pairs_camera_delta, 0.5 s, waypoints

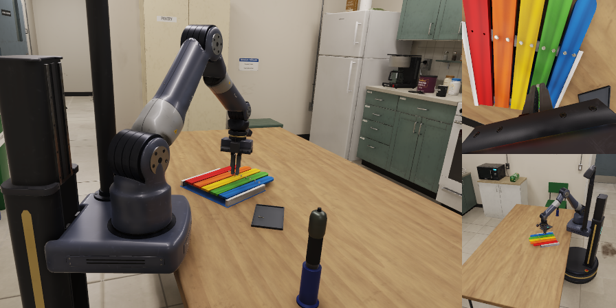R 15 64 1276, -7 98 20, 97 11 -20, 6. Base. Camera 522, 4 -95 -30

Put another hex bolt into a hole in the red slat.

position x=-37 y=-39 z=+86 rotation rx=+17.7 ry=+44.7 rz=+0.7 grip=-6 | base forward=+0 left=+0 turn_left=+0.0
